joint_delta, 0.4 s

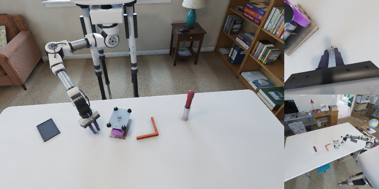R joints 67 94 -112 102 -85 49 -14, 754 -105 18, 22 24 -95, 72 -70 -1, 19. Torso joints 637. Base. Camera 1349 125 851, -72 6 -69, 9 100 -1

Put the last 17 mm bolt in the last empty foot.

R604429511547470367467500 B500500500
